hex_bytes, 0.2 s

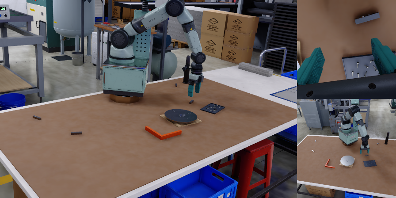R 322 651 1927, 0 100 0, 55 0 84, 84. Camera 739, 2 35 94, 100 -7 0

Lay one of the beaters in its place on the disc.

8B49688C28098027541A6
